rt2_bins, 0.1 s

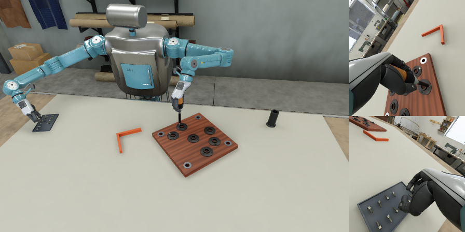R 584 -444 800, -15 27 -95, 78 62 6, 8, tips 17 30 106, 18 64 108, 6 43 74. L 502 331 903, 3 7 -100, -94 34 0, 21, tips 15 -22 125, 24 -59 126, 6 -57 126. Base. Camera 1351 481 1550, -76 -16 -63, -18 98 -3

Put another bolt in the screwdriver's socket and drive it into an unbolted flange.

0 128 128 128 128 128 128 233 128 128 128 128 128 128 128 128 128 128 128 131 128 128 128 239 128 128 128 128 128 128 128 127 129 128 128 128
